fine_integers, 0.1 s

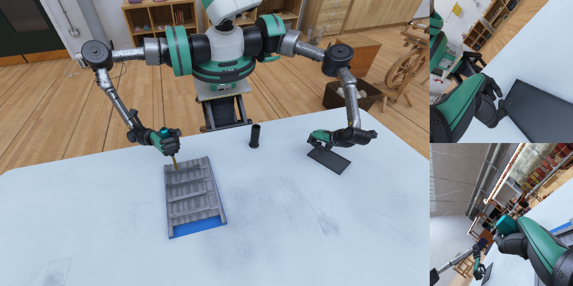R 426 -246 216, 9 99 8, 98 -10 17, 0, tips 36 64 103, 20 36 71, 5 35 71, -9 29 68, -21 28 67. L 471 291 34, -9 -11 -99, 100 -2 -8, 0, tips 17 -37 106, 19 -57 108, 6 -43 74, -10 -40 66, -21 -39 60. Base. Camera 958 -240 694, -69 13 -71, 23 97 -5
42621,-24604,21589,-11303,-12356,-14445,0,3587,6449,10276,1963,3615,7064,508,3457,7075,-902,2933,6794,-2065,2809,6705,47139,29082,3422,22182,21837,-2194,0,1720,-3685,10623,1875,-5707,10759,644,-4325,7411,-991,-4014,6614,-2099,-3911,5969,0,0,0

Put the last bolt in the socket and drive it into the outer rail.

42521,-24567,22577,-11323,-12538,-14426,0,3381,7387,9637,2056,4314,5314,462,4452,5468,-1074,4233,4989,-2227,3910,4896,47111,29115,3612,23933,20050,-2106,0,1712,-3698,10621,1871,-5650,10767,641,-4335,7379,-995,-4010,6616,-2082,-3913,5981,-8,-2,0
